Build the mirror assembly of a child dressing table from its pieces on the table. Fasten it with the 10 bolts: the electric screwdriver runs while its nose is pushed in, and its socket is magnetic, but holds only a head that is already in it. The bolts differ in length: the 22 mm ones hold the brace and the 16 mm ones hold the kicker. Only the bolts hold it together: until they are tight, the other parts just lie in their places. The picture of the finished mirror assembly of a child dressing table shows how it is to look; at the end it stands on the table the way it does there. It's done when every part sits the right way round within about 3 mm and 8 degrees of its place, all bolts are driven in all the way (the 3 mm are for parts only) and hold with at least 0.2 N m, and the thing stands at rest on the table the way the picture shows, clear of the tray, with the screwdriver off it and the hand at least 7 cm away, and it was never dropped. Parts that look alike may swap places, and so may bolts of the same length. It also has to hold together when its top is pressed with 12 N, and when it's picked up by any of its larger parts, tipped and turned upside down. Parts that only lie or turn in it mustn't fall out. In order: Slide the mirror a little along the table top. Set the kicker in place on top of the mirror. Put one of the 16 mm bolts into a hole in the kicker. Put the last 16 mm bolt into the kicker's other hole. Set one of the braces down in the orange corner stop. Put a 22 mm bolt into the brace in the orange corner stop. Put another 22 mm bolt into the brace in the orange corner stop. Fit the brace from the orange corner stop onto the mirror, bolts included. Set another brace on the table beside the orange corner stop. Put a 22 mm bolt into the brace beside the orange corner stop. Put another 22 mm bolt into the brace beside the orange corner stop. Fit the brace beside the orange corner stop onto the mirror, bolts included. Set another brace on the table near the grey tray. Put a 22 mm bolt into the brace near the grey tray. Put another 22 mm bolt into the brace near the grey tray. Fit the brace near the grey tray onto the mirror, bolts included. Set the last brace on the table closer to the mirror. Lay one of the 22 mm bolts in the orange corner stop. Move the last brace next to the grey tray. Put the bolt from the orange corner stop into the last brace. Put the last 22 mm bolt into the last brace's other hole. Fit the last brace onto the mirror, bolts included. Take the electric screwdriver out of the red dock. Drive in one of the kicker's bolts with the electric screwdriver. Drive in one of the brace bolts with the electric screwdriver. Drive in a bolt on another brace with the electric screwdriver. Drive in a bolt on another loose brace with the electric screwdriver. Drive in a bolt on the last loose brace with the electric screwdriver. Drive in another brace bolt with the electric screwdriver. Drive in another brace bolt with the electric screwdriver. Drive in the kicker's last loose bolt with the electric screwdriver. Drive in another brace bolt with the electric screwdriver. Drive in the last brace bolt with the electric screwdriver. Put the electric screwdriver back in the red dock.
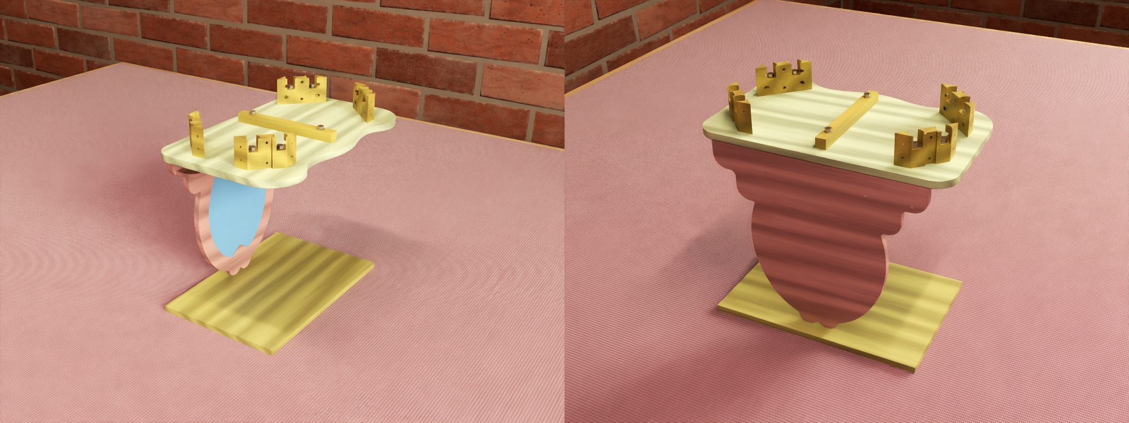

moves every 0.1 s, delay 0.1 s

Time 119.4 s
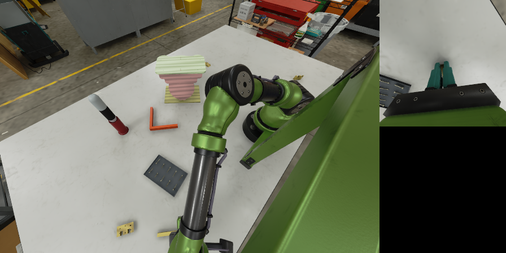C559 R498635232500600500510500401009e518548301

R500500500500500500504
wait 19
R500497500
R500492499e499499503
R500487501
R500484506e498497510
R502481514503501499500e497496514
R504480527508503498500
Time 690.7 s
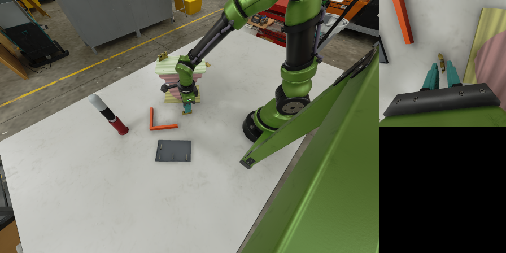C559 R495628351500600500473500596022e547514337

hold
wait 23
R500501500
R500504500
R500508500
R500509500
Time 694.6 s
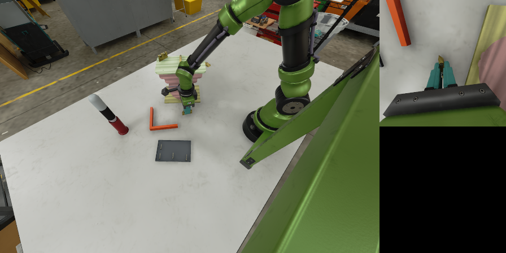C559 R495632351500600500473500596010e544515338

hold
hold
R500500500500500500497
R500500500500500500504
hold
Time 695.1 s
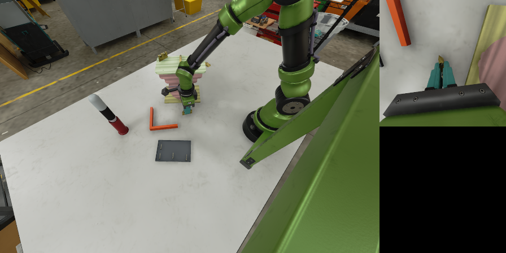C559 R495632351500600500473500596009e544515338

hold
hold
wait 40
R500499500
R500493500
R500488500
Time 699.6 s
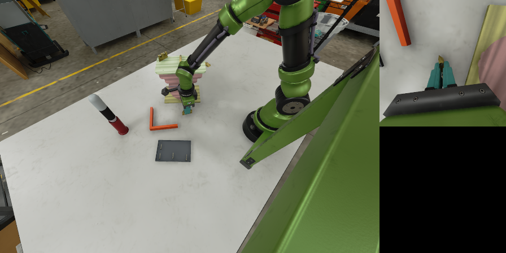C559 R495631351500600500473500596009e544515338

R497485499501497500500
R493482498501492499500
R486478497501484497500
R480474498501477496500
R477469500501472496500
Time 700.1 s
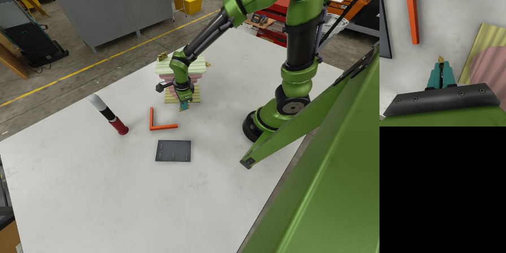C559 R491621350503600502457500590009e547513336

R476465502500470497500
R478463504499470498500
R482462506498470499500
R484461509498469500500
R485462512498469501500
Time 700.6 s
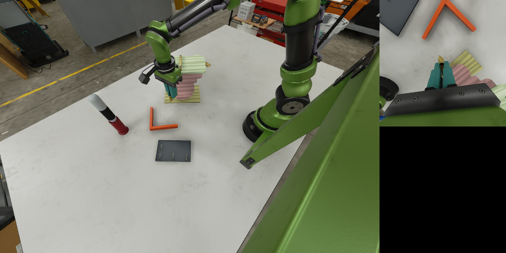C559 R479601352505600503416503554009e547514338

R487465513498469501500
R489468515498470501500
R491473516499470500500e499503512
R492477518499469500500
R492481521499469501500
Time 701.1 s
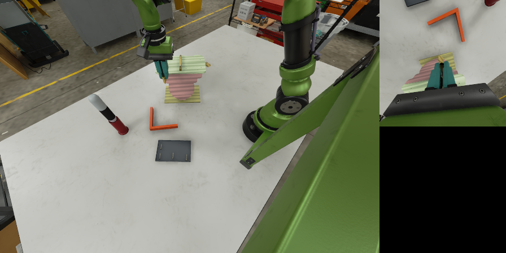C559 R473584360503600502400503499009e547514342

R492485522499469501500
R493490523499469500500
R494496524499470500500
R494500524499472501500
R493504523499474501500
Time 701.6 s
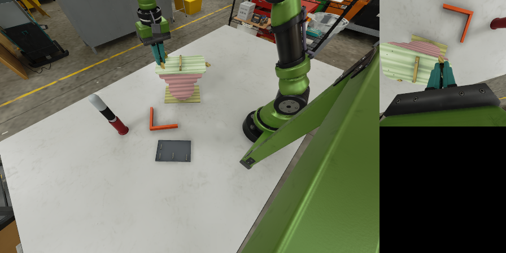C559 R469578372501600501416501446009e544518349

R494509517500481501500
R496512511500489501500
R498512505
R499511501500499500500
R500507500
